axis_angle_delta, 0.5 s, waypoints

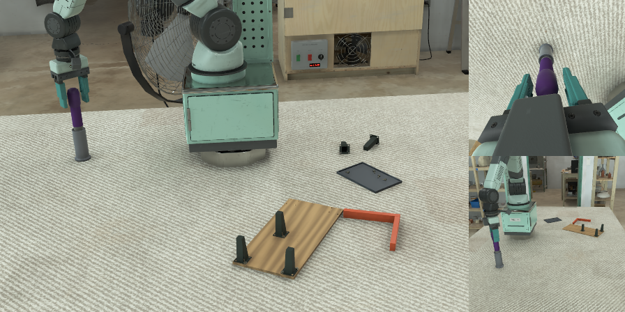R -21 -442 182, -1 0 -100, -59 80 0, 56. Camera 1819 -7 840, -91 0 -42, 3 100 -4

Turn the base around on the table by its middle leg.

position: 1.7 -0.1 5.9; rotation: -0.04 -0.02 1.00 4.5
